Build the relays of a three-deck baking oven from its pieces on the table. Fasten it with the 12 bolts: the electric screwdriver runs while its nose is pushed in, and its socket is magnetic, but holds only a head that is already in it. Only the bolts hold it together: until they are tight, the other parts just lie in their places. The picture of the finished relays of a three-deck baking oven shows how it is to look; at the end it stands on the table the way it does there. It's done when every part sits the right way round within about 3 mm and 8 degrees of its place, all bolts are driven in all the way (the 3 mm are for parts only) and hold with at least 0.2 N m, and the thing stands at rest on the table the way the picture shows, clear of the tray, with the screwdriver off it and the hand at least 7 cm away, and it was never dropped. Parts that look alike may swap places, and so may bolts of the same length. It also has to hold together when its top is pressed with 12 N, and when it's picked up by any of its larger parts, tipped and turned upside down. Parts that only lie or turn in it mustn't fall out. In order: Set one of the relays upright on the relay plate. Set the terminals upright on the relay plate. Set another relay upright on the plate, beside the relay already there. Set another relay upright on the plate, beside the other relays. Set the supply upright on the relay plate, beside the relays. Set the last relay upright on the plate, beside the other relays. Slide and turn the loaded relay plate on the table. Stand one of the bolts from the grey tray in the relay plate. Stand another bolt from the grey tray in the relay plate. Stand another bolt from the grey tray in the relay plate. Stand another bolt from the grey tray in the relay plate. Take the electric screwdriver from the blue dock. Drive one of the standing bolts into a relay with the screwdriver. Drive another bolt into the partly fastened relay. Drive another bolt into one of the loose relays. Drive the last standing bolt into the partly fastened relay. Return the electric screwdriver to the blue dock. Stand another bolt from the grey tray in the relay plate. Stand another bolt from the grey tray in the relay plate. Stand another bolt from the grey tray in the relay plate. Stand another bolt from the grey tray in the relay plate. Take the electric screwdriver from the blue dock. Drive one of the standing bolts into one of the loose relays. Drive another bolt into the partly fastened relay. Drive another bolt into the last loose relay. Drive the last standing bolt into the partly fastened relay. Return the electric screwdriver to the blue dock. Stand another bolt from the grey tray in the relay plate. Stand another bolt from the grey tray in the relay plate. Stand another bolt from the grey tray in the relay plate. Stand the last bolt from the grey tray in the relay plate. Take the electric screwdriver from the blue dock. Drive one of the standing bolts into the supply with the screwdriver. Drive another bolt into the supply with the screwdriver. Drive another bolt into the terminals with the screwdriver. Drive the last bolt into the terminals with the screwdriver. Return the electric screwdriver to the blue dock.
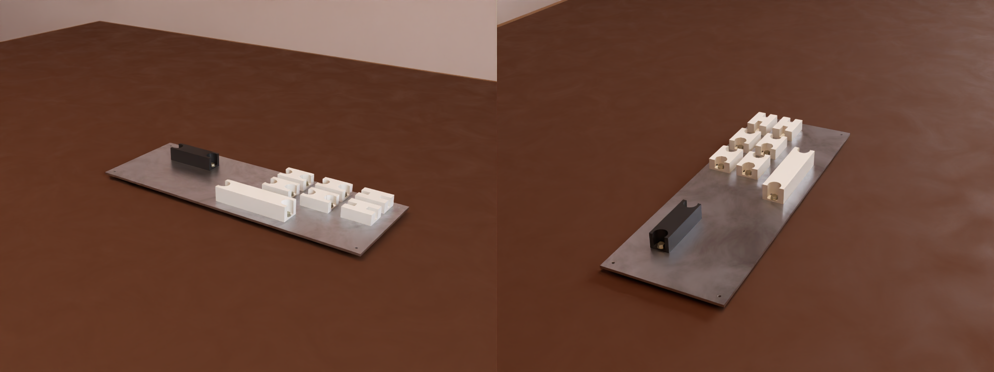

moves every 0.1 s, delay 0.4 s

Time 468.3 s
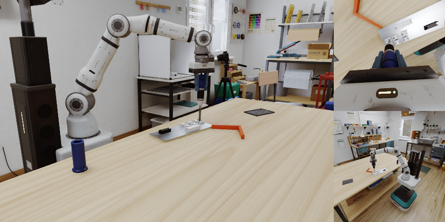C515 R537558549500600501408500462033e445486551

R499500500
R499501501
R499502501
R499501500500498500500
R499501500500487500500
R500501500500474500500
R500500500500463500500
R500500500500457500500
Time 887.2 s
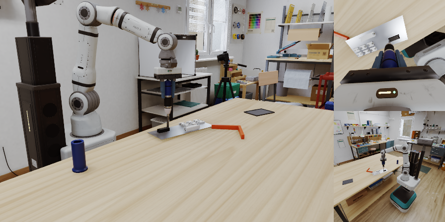C515 R498562526500600500406501465033e414474552

hold
R500504500
hold
hold
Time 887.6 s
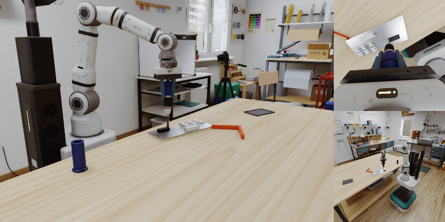C515 R498562526500600500406501465033e414474552

hold
R500504500
hold
hold
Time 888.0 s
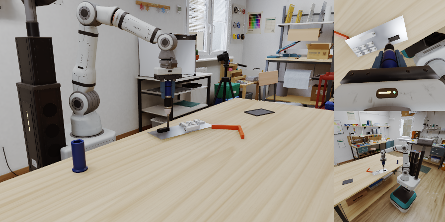C515 R498562526500600500406501465033e414474552

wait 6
R501501500
R502498501
R503498502499500501500
R505500504498500502500
R509501507497500504500
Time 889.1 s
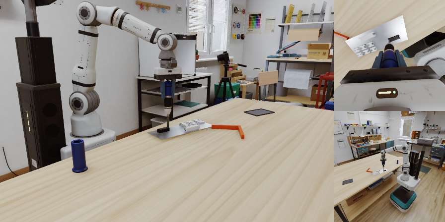C515 R499562526500600500406500465033e414474552

R512502509495500506500
R514503510494500508500
R515504511494500508500
R515504510494500508500
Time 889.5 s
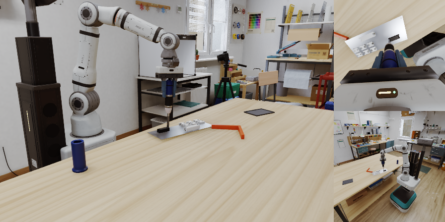C515 R500561527497600498406496465033e415474552

R514505510493500508500
R513505509494500508500
R512506509494500508500
R510505507495500507500
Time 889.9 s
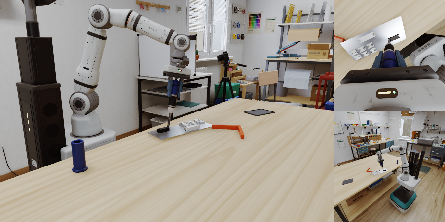C515 R505562531482598487408479467033e426476552

R507504506495500506500
R503501503
R500497501
R500490501
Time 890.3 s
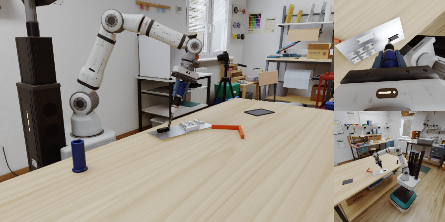C515 R510564535469592477412462470033e439481554

R501486502
R501489502
hold
hold
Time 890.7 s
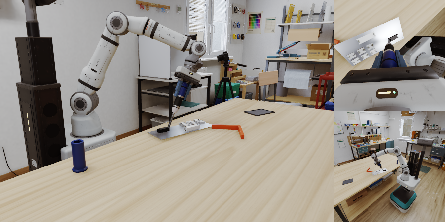C515 R512564536465590474414459471033e443483555

R500499500500500501500
hold
hold
hold
hold
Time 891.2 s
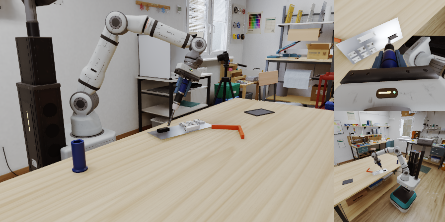C515 R512561537465590474414459471033e443483555

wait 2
R501497500
R504495501501500499500
R509493504502500497500
R513491507503500495500
R518491510505500493500
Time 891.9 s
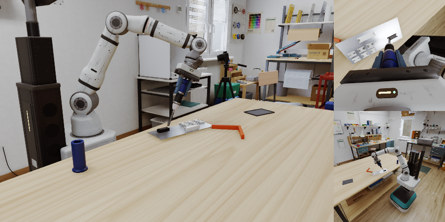C515 R512561537465590475414458471033e443483555

R523492512506500491500
R525493513507500491500
R526493515507500491500
R526494515507500490500
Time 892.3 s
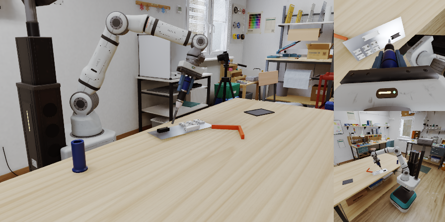C515 R516558539469593478412464470033e443483555

R526495515507500490500
R525496514507500490500
R524497513507500491500
R519499510505500493500
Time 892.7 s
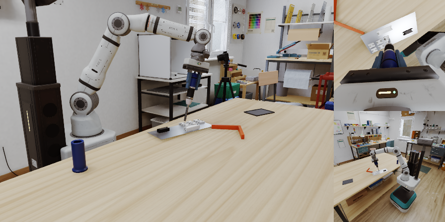C515 R527555544482598487408479467033e445484555

R515501507504500495500
R509502504502500496500
R503501501501500498500
R500499500
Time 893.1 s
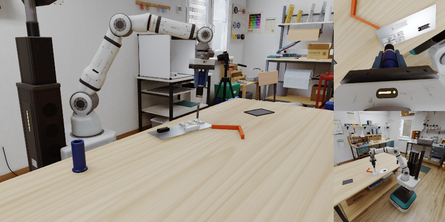C515 R537554550496600497406495466033e447485555

hold
hold
hold
hold
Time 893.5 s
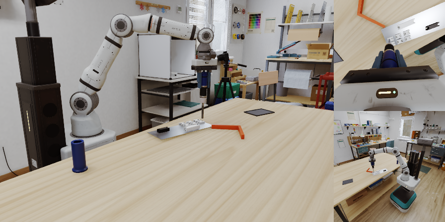C515 R541555551500600500406500466033e448486555

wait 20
R500500501
R500501502
R500503503
R500504503
R500503502
R500502501
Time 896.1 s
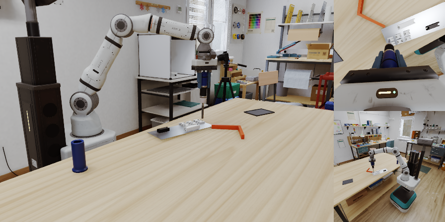C515 R541556552500600500406500466033e448486555

hold
hold
hold
hold
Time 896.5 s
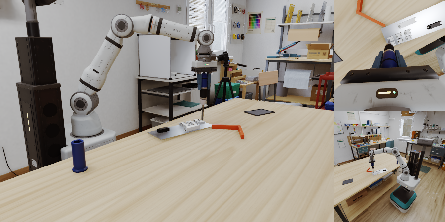C515 R541557552500600500406500466033e448486555

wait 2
R500500500
R499501499
R499502499
R499502500
R500501500500495500500
R500501500500482500500
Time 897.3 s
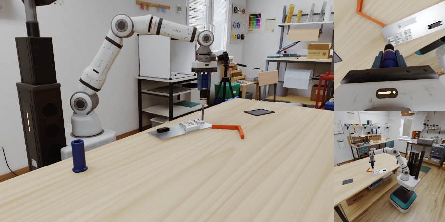C515 R541558553500600500406500466033e449486555

R500501500500469500500
R500501500500459500500
R500501500500456500500
R500500500500461501500
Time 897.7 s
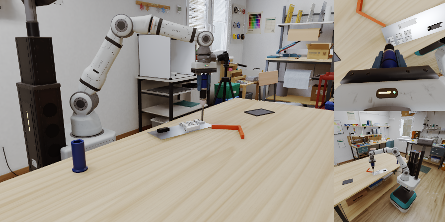C515 R541558552500600500408500460033e448486555

R500500500500474501500
R500500500500498500500
R499500500500522500500
R499500500500538500500
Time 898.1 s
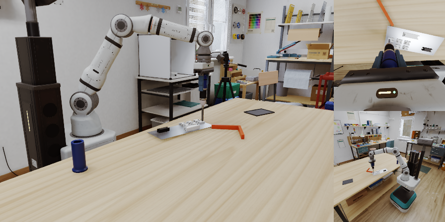C515 R541559552501600500445500417033e448486555

R500500500500544500500
R500499500500541500500
R500499500500533500500
R500499500500519500500
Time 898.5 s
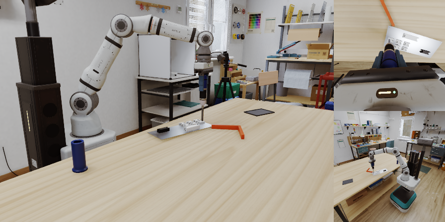C515 R541559552500600500439500421033e448486555

hold
hold
hold
hold
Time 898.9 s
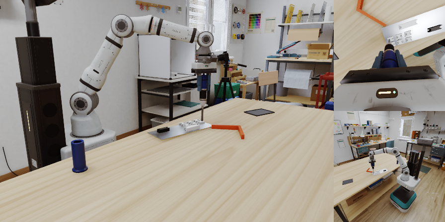C515 R541559552500600500407500463033e449486555

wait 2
R500498500
R499492500
R499487500
R498488499
R496492497
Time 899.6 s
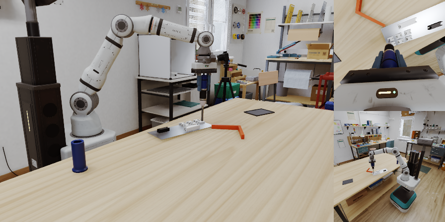C515 R541559552500600500406500465033e449486555

R490493494
R482493489
R472494482
R465496476
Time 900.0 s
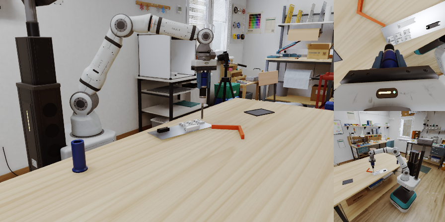C515 R540556552500600500406500465033e448485555

R461498473
R460499473
R459499474
R457498474
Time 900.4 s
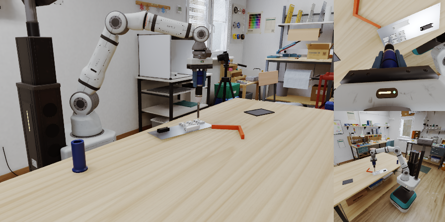C515 R533554548500600500406500465033e441482554

R458498473500501500500
R459499473
R460500474
R463501476
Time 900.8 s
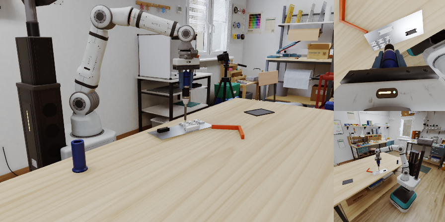C515 R517554537500600500406500465033e426476552

R469501479
R477502484
R487503490
R494503495
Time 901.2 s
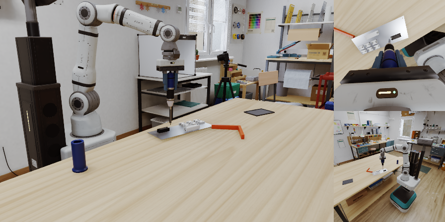C515 R499554526501600500406501466033e412473552

hold
hold
hold
hold
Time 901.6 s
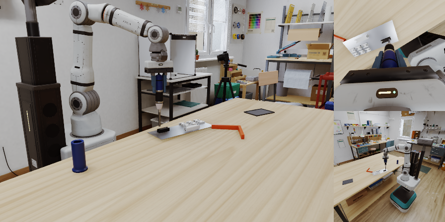C515 R489555519501600500406501466033e405472554

hold
hold
hold
hold
hold
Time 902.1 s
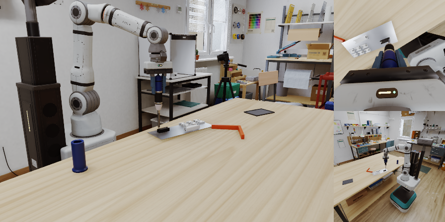C515 R489556519500600500406500466033e405472554

hold
hold
hold
hold
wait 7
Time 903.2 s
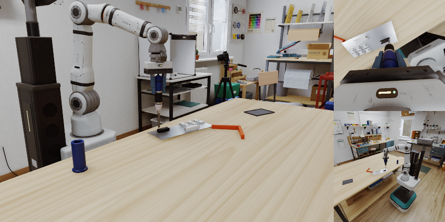C515 R489556519500600500406500466033e405472554

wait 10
R500500500
R499501500
R499503500
R499503500
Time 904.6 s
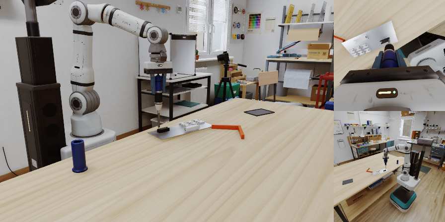C515 R489556519500600500406500466033e405472554

R499504500
R499504500
R500504500
R500504501
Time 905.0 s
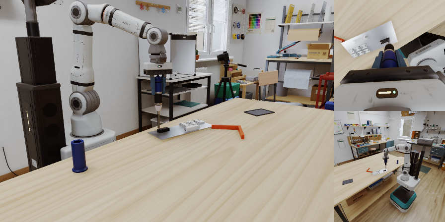C515 R488557519500600500406500466033e405472554

R500504501
R500499500
hold
R500499500
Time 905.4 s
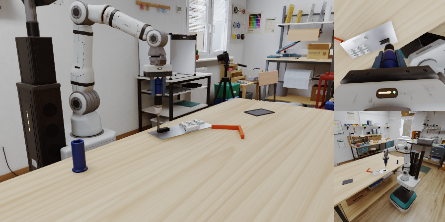C515 R488559519500600500406500466033e406473553

hold
hold
hold
hold
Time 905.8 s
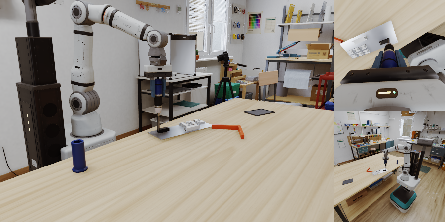C515 R488559519500600500406500466033e406473553

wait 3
R501499501
R501501501
R501503501
R500504501
R500503501
R500499500
hold
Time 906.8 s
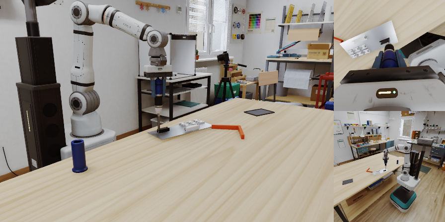C515 R489559519500600500406500466033e406473553

hold
hold
hold
hold
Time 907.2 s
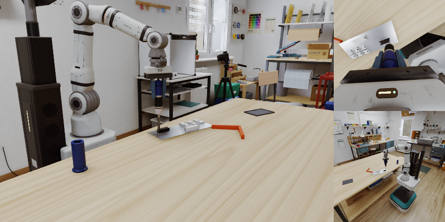C515 R488560519500600499406500466033e406473553

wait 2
R500500501
R500501501
R500503500
R500503500
R500503500
hold
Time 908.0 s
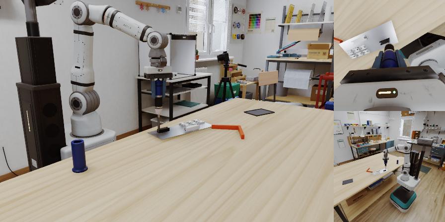C515 R489560519500600499406500466033e407473553

R500503500
hold
hold
R500503501
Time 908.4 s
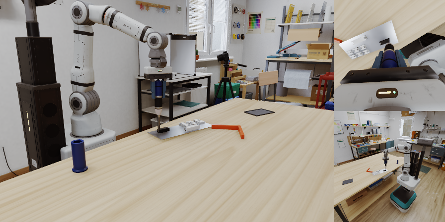C515 R488561519500600499406500466033e407473553

hold
R500503500
hold
R500503500
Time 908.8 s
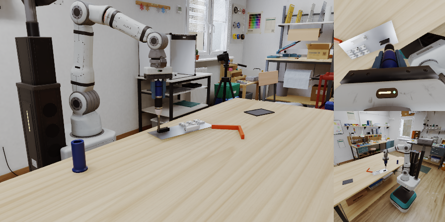C515 R488561519500600500406500466033e407473553

hold
R500503501
hold
R500504500
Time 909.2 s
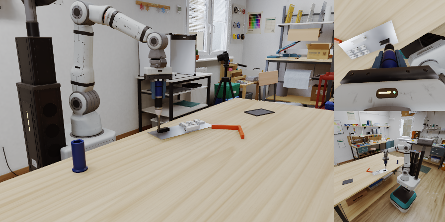C515 R488561519500600500406500466033e407473553

hold
R500503500
hold
hold
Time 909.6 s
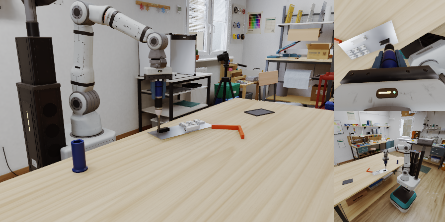C515 R488561519500600499406500466033e407473553

hold
R500504500
hold
hold
